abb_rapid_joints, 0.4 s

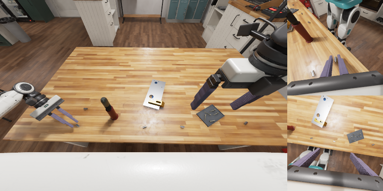R joints 105 65 -80 135 -69 102 -108, 300 -240 292, 1 0 -100, 0 -100 0, 128. L joints 20 62 -28 73 101 -101 -123, 325 399 39, -33 -57 -75, -87 49 0, 20. Torso joints 378. Base. Head 0 55. Camera 142 0 576, 57 0 -82, 0 -100 0
T_ROB_R: MoveAbsJ [104.8,64.9,-80.4,134.6,-69.1,101.7,-107.5], vmax, fine, tool0;
T_ROB_R: g_MoveTo 128.0;
T_ROB_L: MoveAbsJ [20.4,62.4,-28.3,72.7,100.8,-100.9,-123.0], vmax, fine, tool0;
T_ROB_L: g_MoveTo 20.4;
Set_torso [378.1];
Set_base [0.0,0.0,0.0];
Set_head [0.0,55.0];

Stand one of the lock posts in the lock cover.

T_ROB_R: MoveAbsJ [104.8,65.0,-80.4,134.5,-69.0,101.6,-107.7], vmax, fine, tool0;
T_ROB_L: MoveAbsJ [20.7,61.8,-28.5,71.5,100.9,-101.4,-123.7], vmax, fine, tool0;
